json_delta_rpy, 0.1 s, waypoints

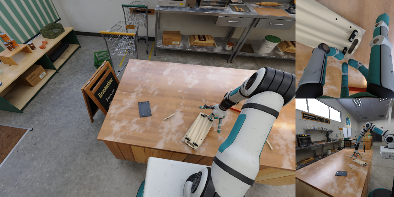R 572 -209 52, 4 7 -100, 52 -85 -4, 18, tips 0 -17 132, 105 -34 136, 10 14 132, -10 14 132, -107 -35 135. Base. Camera 18 197 900, 61 9 -78, 15 -99 0

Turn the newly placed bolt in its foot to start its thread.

{"arm": {"position": {"x": 2.6, "y": 4.1, "z": 2.1}, "rotation": {"roll": -2.5, "pitch": -0.9, "yaw": 37.3}, "grip": 0.11, "thumb": {"thumb_x": 0.0, "thumb_y": 0.2, "thumb_z": -0.1}, "index": {"index_x": 3.6, "index_y": -1.3, "index_z": -3.3}, "middle": {"middle_x": -0.1, "middle_y": 0.3, "middle_z": -0.2}, "ring": {"ring_x": -0.3, "ring_y": 0.2, "ring_z": 0.2}, "little": {"little_x": 1.0, "little_y": 1.0, "little_z": 0.7}}, "base": {"forward": 0.0, "left": -0.2, "turn_left": 0.0}}
